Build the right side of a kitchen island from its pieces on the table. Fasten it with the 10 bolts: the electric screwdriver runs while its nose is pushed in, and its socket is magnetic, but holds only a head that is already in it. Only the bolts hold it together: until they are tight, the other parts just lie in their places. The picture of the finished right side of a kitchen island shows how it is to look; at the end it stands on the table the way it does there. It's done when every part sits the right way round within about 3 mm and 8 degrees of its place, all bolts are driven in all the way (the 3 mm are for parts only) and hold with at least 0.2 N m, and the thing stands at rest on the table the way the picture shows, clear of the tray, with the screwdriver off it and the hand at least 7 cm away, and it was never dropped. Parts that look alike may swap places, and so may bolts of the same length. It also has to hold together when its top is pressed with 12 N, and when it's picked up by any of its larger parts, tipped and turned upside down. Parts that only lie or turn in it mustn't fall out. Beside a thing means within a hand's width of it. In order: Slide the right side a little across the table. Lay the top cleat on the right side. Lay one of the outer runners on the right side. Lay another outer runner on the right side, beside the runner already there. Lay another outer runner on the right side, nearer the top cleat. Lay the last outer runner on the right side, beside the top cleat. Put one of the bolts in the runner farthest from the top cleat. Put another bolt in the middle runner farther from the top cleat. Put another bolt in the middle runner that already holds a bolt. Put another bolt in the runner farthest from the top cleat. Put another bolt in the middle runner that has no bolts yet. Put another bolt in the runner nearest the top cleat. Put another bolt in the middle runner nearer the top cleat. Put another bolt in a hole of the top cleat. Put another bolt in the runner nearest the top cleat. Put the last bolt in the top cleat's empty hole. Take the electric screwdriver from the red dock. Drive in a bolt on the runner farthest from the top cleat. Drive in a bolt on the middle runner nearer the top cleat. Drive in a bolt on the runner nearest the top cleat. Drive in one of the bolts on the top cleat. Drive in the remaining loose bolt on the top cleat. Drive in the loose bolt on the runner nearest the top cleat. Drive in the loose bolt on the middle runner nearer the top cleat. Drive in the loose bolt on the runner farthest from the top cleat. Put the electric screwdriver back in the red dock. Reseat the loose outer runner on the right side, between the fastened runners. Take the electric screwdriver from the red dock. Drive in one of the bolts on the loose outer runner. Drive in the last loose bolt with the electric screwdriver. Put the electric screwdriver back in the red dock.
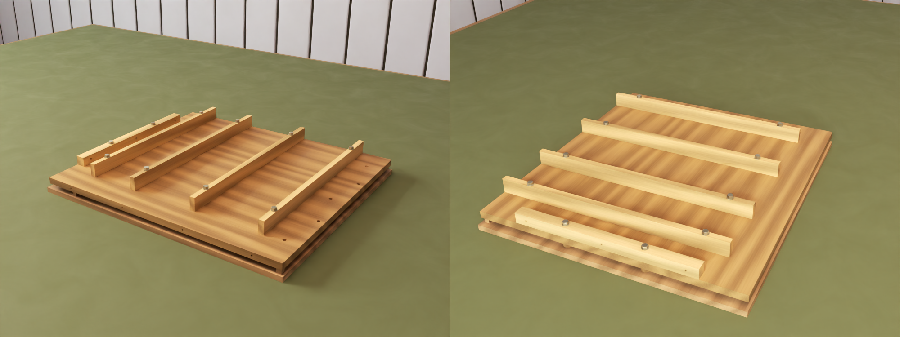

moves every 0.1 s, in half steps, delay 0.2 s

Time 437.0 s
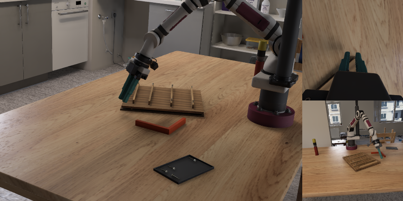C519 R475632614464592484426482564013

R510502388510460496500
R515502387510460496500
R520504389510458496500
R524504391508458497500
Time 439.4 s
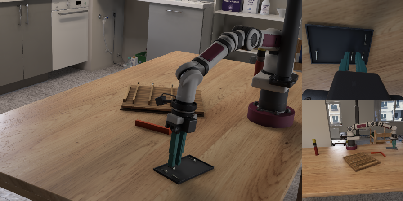C519 R521640510496600496428494431013

hold
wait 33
R502504499
R501510497
R501512497
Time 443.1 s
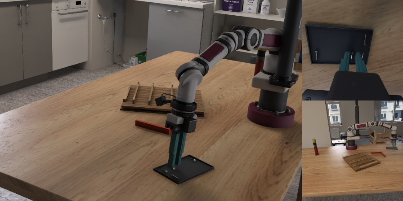C519 R521640510496600495428494431013

R500512500
R500512500
R500510500
R500506500
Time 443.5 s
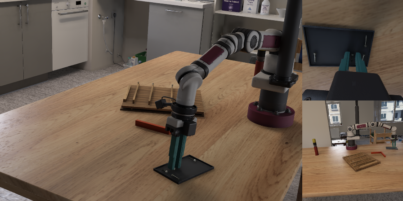C519 R521643510496600495428494431013

R500504500
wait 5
R500504500500500500496
hold
hold
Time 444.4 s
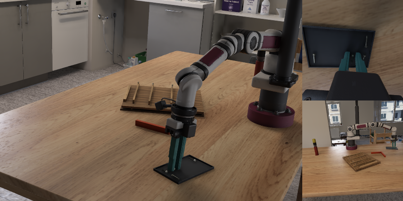C519 R521643510496600496428494431013

R499504498498500501497
hold
hold
hold
